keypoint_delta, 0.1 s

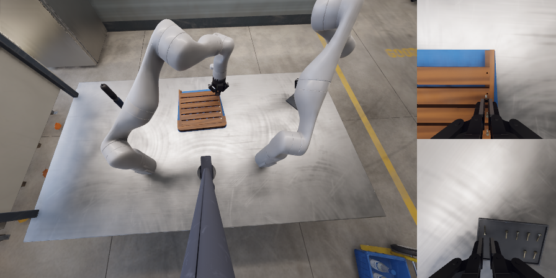R 592 741 618, 0 100 0, 72 0 -70, 10. L 60 725 601, 0 100 0, 99 0 11, 5. Camera 800, 0 93 36, 100 0 0

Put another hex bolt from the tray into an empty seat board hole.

R510509484 L501507500495500499505500501
